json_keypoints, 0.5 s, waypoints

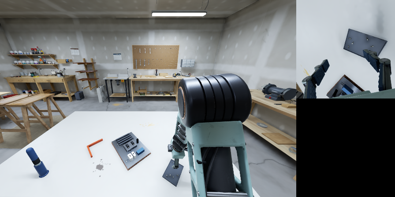R 488 -34 107, 39 -2 -92, -92 5 -39, 110. Base. Camera 13 135 721, 93 0 -37, 0 -100 0
{"arm": {"points": [441.9, -31.1, 218.0, 548.2, -37.5, 132.7, 428.6, -30.7, 82.2]}, "base": [0.0, 0.0, 0.000]}

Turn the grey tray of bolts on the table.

{"arm": {"points": [430.4, -32.8, 212.3, 518.2, -73.4, 116.1, 419.5, 3.6, 81.3]}, "base": [0.2, 0.0, 0.000]}
